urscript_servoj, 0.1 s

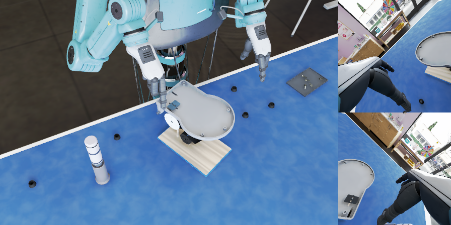R joints 23 26 -7 139 25 -115 26, 403 -248 323, 0 0 -100, 100 0 0, 72, tips 15 -12 123, 15 105 124, 6 44 74. L joints 21 2 -33 129 -9 -111 28, 400 86 269, 0 0 -100, -100 2 0, 65, tips 15 8 124, 16 -99 125, 6 -44 74. Torso joints 405. Base. Camera 963 -477 980, -56 28 -78, 44 90 0
servoj([0.4086, 0.4544, -0.1247, 2.4254, 0.4321, -2.0059, 0.4619]) # right
rq_move(64) # right
set_thumb([0.015, -0.012, 0.123]) # right
set_index([0.015, 0.105, 0.124]) # right
set_middle([0.006, 0.044, 0.074]) # right
servoj([0.3584, 0.0339, -0.5788, 2.2591, -0.1649, -1.9381, 0.4874]) # left
rq_move(83) # left
set_thumb([0.015, 0.008, 0.124]) # left
set_index([0.016, -0.099, 0.125]) # left
set_middle([0.006, -0.044, 0.074]) # left
set_torso([0.405])
set_base([0.000, 0.000, 0.0000])

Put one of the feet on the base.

servoj([0.4108, 0.4539, -0.1257, 2.4251, 0.4320, -2.0077, 0.4623]) # right
rq_move(65) # right
set_index([0.015, 0.106, 0.124]) # right
set_middle([0.006, 0.043, 0.075]) # right
servoj([0.3041, 0.1828, -0.6237, 2.2244, -0.0712, -1.7764, 0.5853]) # left
rq_move(173) # left
set_thumb([0.015, -0.018, 0.127]) # left
set_index([0.016, -0.074, 0.128]) # left
set_middle([0.006, -0.044, 0.071]) # left
